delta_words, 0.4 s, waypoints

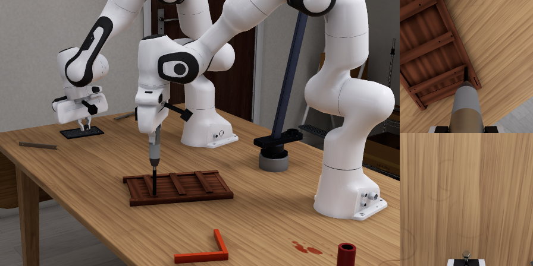R -404 692 2199, 21 97 -10, -78 10 -62, 2. L -119 565 1721, 1 100 -1, -19 -1 -98, 32. Camera 774, 0 31 95, 100 -2 0

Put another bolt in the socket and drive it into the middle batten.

R right 70 up 6 near 144 tipnear 9 ccw 8 tipright 11 close 2 L right 1 down 1 tipaway 0 close 32
